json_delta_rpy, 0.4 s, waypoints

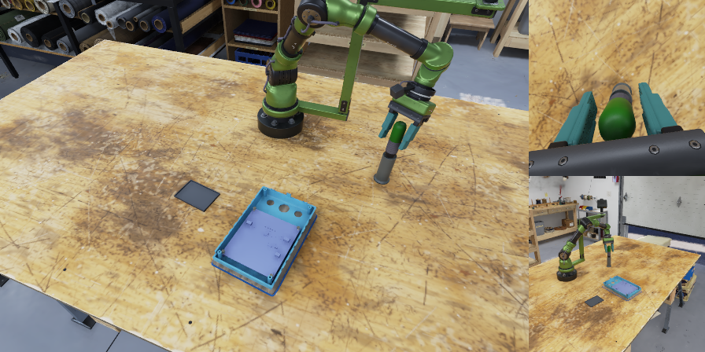R 168 380 925, 30 -18 -94, -51 -86 0, 54. Camera 924 304 1481, -65 -26 -72, -36 93 -2

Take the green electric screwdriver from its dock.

{"arm": {"position": {"x": 0.0, "y": 0.0, "z": -14.7}, "rotation": {"roll": 0.1, "pitch": 0.1, "yaw": 0.0}}}
